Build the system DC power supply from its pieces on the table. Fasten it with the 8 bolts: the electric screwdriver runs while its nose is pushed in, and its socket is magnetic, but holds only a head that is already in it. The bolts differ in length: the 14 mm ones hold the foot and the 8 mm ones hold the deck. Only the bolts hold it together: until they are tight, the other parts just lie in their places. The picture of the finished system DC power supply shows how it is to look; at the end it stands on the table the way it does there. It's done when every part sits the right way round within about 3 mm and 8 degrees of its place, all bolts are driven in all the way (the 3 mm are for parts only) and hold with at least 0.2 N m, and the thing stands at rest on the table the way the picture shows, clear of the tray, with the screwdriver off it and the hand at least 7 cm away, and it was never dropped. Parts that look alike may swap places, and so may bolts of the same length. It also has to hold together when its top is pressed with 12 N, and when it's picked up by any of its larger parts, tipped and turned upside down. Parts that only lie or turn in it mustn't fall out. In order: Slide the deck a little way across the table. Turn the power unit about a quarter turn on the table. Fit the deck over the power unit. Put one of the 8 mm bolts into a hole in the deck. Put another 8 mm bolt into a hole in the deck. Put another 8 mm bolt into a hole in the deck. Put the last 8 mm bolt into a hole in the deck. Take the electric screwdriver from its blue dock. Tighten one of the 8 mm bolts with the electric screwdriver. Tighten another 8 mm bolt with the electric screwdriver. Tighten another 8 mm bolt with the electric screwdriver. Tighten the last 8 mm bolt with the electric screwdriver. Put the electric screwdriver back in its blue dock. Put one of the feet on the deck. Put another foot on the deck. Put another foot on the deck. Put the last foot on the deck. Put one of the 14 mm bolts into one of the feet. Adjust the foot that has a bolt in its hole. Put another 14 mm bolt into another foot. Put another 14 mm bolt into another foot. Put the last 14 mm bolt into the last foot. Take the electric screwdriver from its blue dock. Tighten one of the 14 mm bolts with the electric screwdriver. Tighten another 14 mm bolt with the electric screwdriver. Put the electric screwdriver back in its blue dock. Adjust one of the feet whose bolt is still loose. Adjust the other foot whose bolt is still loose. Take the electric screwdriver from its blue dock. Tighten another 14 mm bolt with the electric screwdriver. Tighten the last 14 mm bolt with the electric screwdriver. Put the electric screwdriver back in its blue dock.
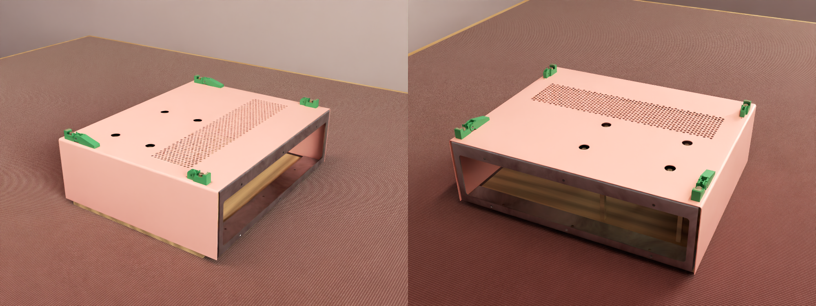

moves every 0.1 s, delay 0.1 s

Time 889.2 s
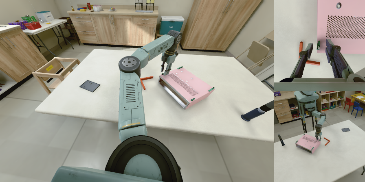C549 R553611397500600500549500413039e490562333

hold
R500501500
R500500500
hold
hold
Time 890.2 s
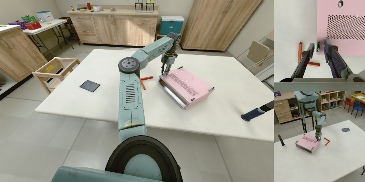C549 R553612397500600500549500413030e490562333

R500500500500500500493
hold
hold
hold
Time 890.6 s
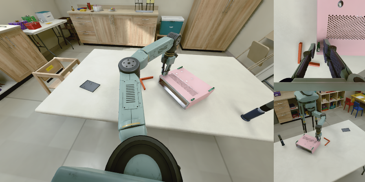C549 R553612397500600500549500413023e490562333

R500500500500500500495
hold
hold
hold
R500500500500500500496
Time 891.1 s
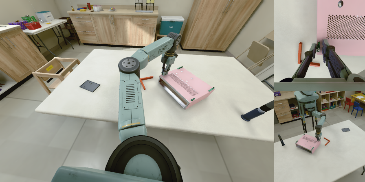C549 R553612397500600500549500413018e490562333

hold
hold
R500500500500500500497
R500500500500500500495
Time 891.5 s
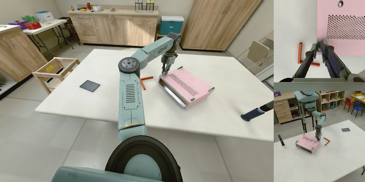C549 R553612397500600500549500413012e490562333

hold
R500500500500500500497
hold
hold
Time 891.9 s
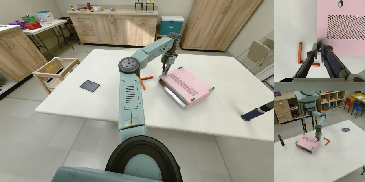C549 R553612397500600500549500413009e490562333

hold
hold
hold
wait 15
R500500499
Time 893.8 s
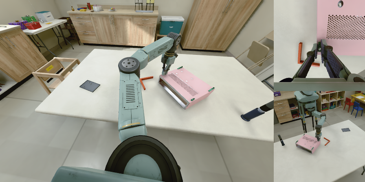C549 R553612397500600500549500413009e490562333

hold
R499500499
hold
hold
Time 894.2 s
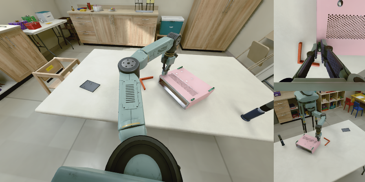C549 R552612397500600500549500413009e489562333

hold
hold
hold
hold
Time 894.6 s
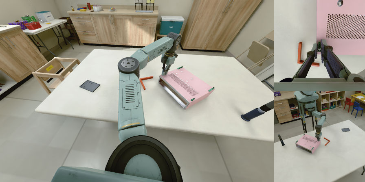C549 R552612397500600500549500413009e489562333

hold
hold
hold
hold
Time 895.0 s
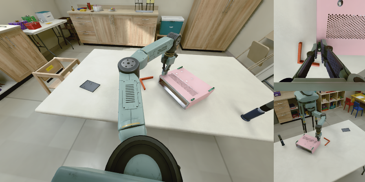C549 R552612397500600500549500413009e489562333

hold
hold
hold
hold
